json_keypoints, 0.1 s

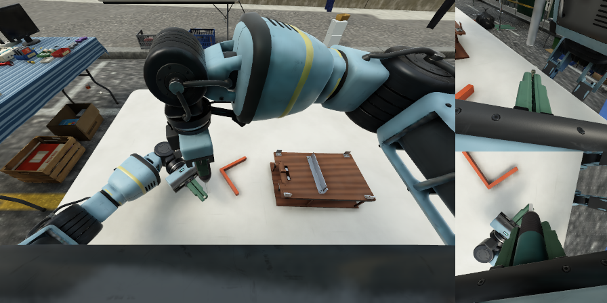R 367 58 299, 0 -2 -100, -97 -26 0, 33. L 373 80 101, -70 -70 -16, -71 71 0, 2. Base. Camera 162 1 601, 62 0 -78, 0 -100 0
{"right": {"points": [366.2, 59.8, 419.2, 391.9, 64.7, 299.2, 341.2, 51.2, 299.3]}, "left": {"points": [456.7, 163.6, 119.6, 365.1, 87.6, 100.8, 380.7, 72.0, 100.8]}, "base": [0.0, 0.0, 0.000]}

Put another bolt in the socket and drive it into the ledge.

{"right": {"points": [366.2, 68.8, 413.2, 376.2, 69.6, 293.2, 356.9, 64.3, 293.3]}, "left": {"points": [456.5, 163.3, 119.6, 364.6, 87.6, 100.7, 380.9, 71.2, 100.7]}, "base": [0.0, -0.1, 0.000]}
